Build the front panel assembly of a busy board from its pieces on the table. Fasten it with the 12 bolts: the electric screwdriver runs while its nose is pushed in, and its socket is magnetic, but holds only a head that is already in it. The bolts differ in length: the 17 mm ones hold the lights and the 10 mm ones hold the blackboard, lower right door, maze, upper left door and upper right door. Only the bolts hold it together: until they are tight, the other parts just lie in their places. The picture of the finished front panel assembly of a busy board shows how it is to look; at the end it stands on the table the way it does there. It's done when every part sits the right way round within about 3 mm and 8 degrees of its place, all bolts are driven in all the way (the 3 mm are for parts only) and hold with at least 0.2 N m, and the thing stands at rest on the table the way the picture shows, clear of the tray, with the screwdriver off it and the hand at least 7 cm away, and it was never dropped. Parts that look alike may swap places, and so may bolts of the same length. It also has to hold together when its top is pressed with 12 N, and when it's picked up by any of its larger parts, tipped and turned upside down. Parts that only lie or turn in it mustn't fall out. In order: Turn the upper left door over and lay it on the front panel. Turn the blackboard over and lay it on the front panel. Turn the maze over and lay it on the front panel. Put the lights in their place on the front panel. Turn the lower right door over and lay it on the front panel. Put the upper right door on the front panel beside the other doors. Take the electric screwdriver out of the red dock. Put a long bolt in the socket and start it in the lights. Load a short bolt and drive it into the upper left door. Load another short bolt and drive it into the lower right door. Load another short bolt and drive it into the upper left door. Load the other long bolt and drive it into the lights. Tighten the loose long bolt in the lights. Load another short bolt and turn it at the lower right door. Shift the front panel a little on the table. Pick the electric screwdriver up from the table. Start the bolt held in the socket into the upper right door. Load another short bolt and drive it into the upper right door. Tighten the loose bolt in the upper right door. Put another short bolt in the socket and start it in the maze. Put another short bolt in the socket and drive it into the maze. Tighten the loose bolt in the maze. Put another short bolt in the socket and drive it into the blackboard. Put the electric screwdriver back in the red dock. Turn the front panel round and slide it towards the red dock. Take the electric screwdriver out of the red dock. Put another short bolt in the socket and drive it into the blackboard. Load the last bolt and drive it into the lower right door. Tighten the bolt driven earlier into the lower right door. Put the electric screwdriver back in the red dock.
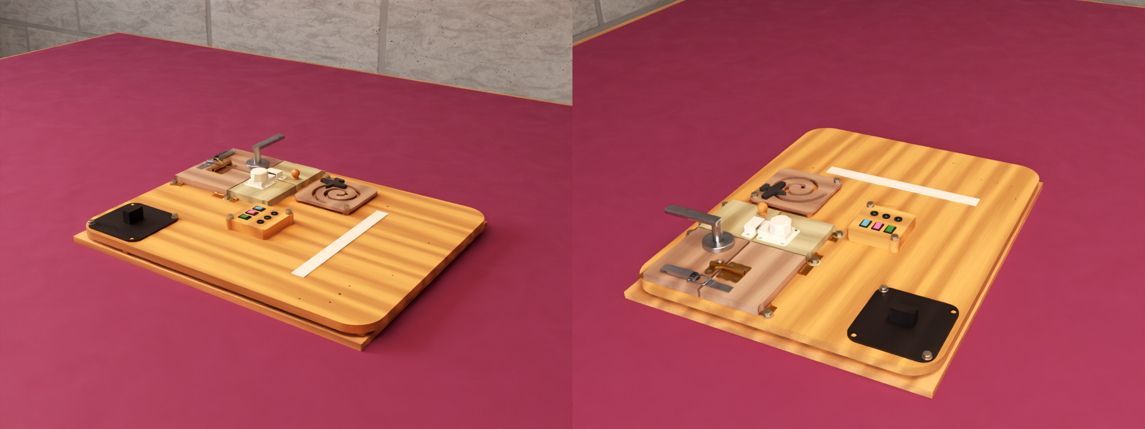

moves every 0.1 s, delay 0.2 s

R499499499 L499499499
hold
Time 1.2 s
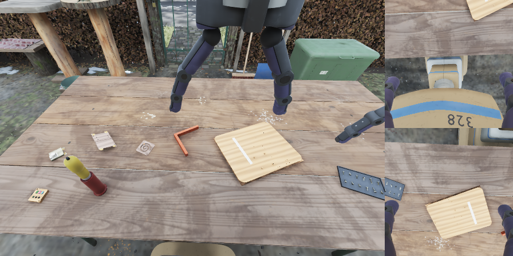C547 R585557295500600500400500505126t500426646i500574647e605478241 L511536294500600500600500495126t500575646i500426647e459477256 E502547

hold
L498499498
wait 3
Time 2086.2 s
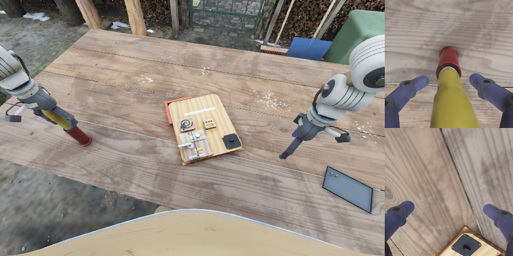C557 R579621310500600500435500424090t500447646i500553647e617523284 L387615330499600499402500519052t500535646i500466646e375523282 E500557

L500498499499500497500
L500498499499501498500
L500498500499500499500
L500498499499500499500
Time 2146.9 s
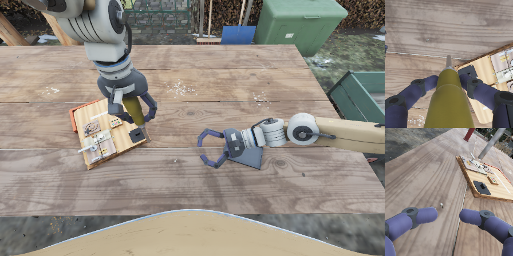C557 R505625306410543491471457585027t500477631i500521631e610567283 L460585312498600498401498489022t500520646i500481646e413497294 E500557

R520500493517474483500t500491505i500510506 L457498499499514501500
R519501494515474484500t500493506i500512512 L466498500500512501500
R519500494514473484500t500490511i500509511 L477497499500508501500e486499491
R520500494514472484500t500493509i500508510 L487497499500504501500
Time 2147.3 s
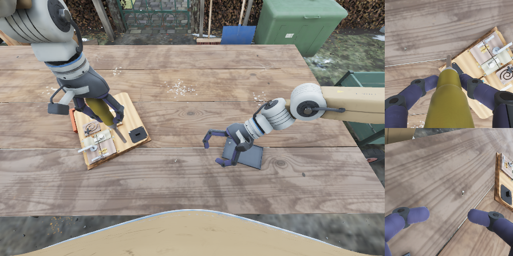C557 R515626303430567477434450556047t500468632i500531632e607552292 L441585312499600498401499512022t500520646i500481646e397498288 E500557

R520500494512471484500t500491508i500507505e468469518 L495498499
R520501493511470484500t500493504i500506503 Le501499500
R520501492510470485500t500492502i500508501
R519500493509470485500t500488501i500511501
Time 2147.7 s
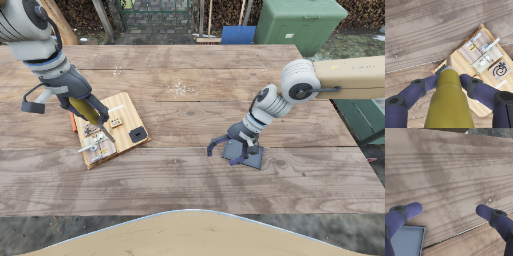C557 R523626301454584470411458520068t500458643i500543645e597539299 L434584312498600498402499520022t500520646i500481646e392498284 E500557

R520502492507470484500 L500499498500500500500
R519500493505470485500t500490500i500510500
R517500493504473486500
R515501494503477488500t500495500i500506500
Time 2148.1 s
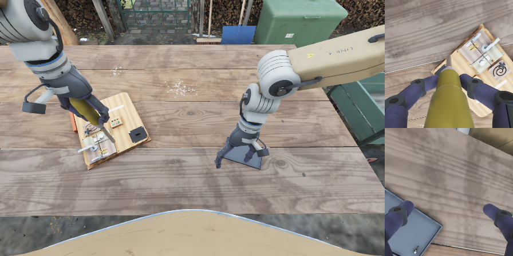C557 R533628298492595470407482469094t500444647i500555647e582529303 L434585312498600498402498520022t500520646i500481646e393497285 E500557

R510500495502484492500
R506499497501491495500i500502500
hold
hold
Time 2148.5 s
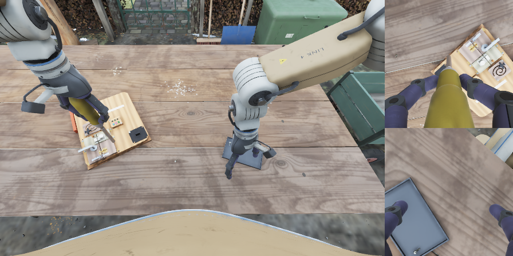C557 R540628296517595476421498439109t500437646i500562647e569526304 L434585312498600498402499520022t500520646i500481646e393497284 E500557

hold
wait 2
B500501501
B501509509
B503522522
